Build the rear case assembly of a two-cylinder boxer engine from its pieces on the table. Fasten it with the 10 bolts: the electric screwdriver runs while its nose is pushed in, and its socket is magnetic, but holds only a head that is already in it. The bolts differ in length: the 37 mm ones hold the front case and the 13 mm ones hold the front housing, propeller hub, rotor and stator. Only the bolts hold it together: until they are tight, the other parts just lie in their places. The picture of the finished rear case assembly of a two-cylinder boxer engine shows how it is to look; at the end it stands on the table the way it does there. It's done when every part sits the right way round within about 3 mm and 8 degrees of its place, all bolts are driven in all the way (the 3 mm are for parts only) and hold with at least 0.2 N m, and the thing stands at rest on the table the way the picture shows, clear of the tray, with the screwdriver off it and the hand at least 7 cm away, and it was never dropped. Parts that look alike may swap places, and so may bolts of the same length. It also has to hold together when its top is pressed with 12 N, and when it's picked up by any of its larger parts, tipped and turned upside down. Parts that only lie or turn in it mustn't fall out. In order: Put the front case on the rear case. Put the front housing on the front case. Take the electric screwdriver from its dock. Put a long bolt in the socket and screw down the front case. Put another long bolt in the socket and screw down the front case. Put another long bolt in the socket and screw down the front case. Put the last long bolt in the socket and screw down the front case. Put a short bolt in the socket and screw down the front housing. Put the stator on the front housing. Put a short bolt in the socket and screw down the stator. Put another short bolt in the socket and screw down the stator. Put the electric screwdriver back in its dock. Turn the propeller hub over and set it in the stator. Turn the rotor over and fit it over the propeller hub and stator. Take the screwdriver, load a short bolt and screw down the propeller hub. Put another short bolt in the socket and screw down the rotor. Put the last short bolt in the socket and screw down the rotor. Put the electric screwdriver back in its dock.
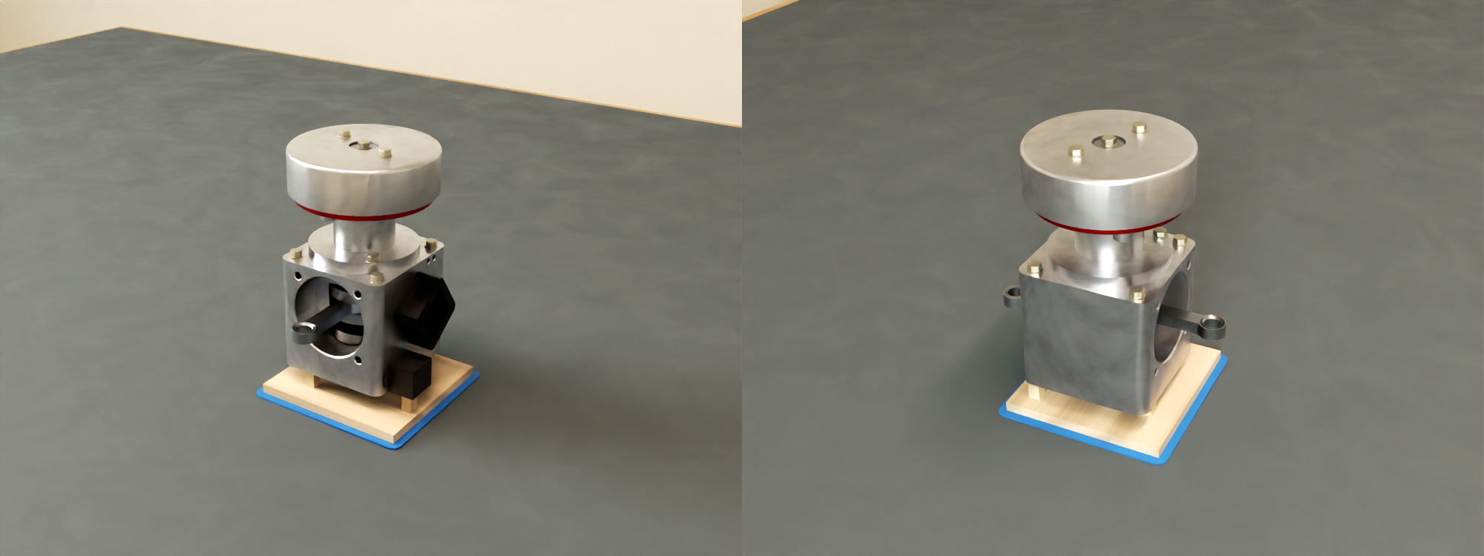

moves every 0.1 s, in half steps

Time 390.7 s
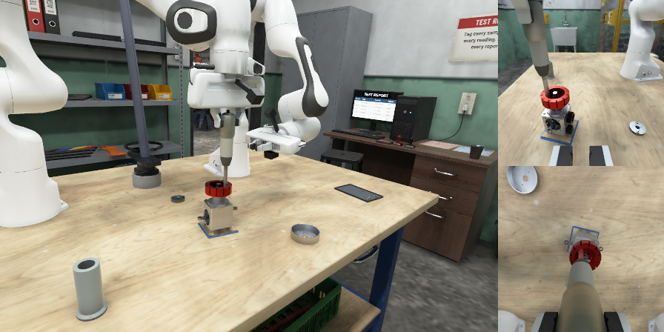C517 R488529425500600500425500434037e375437431 L506551467426516435434500575014e505436539

hold
hold
hold
hold
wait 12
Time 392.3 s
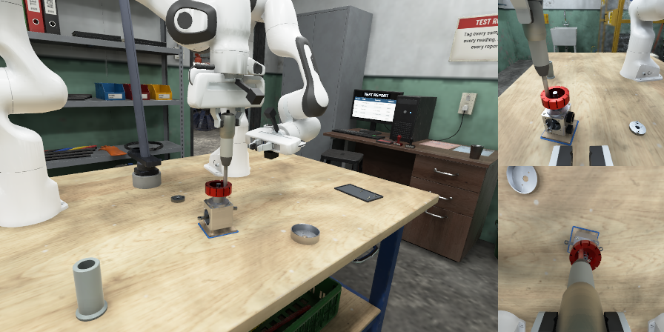C517 R488529425500600500424500434037e375437431 L506551467426516435434500575014e505436539

hold
hold
hold
hold
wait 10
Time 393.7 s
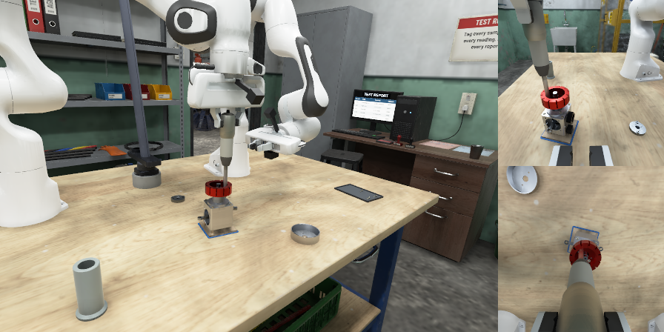C517 R488529425500600500424500434037e375437431 L506551467426516435434500575014e505436539

hold
hold
hold
hold
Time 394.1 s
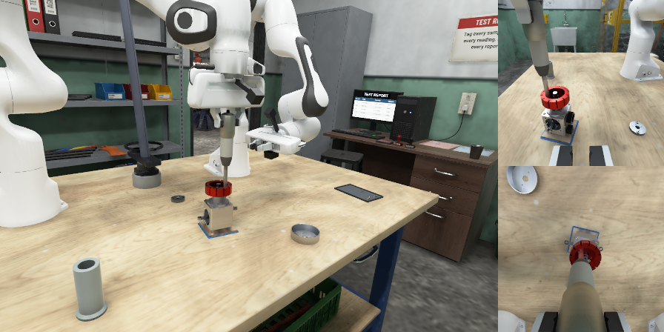C517 R488529425500600500424500434037e375437431 L506551467426516435434500575014e505436539

hold
hold
hold
hold
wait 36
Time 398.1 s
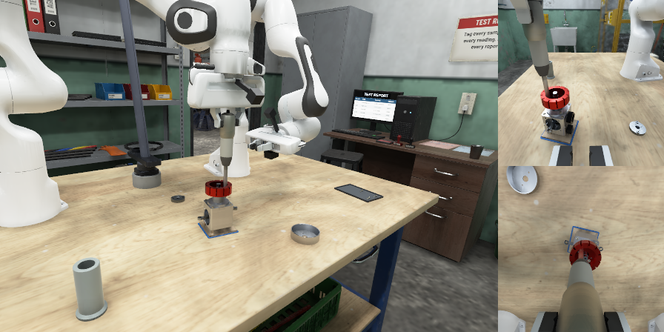C517 R488529425500600500424500434037e375437431 L506551467426516435434500575014e505436539

hold
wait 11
R500506500 L499500498499500498500
R500500500 L496500493497502490500
R498492501 L491502484493504483500
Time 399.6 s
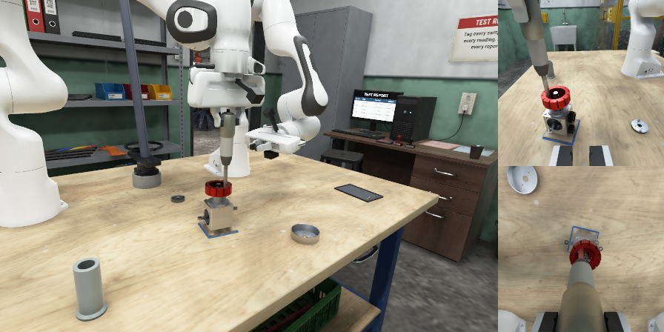C517 R488528425500600500424500434037e375437431 L505551466426518436435504576014e502436538

R497480499 L483504473488508470500
R499464498 L475508463484510459500
R501444497 L468512454480516447500e381508458
R501440493 L462516452477520442540
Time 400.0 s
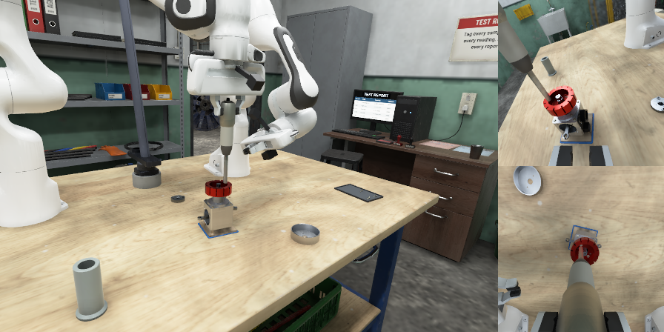C517 R488520425500600500424500434037e373436433 L500553458428534439449533579014e485437531

R497442479 L456516453477524437540
R494444460 L449516457477526437540e372528499
R491454439 L445516462478530439540
R488464420 L443516467479532441540e390536524
